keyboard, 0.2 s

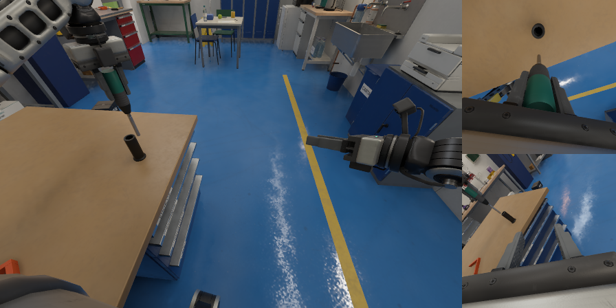R 207 270 317, -67 34 65, 73 40 55, 50. L -309 216 454, 0 100 -1, 66 0 75, 34. Base. Head 14 45. Camera 500, 0 71 71, 100 0 0

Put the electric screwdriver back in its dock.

L> a6 f2 w2 q5 x34
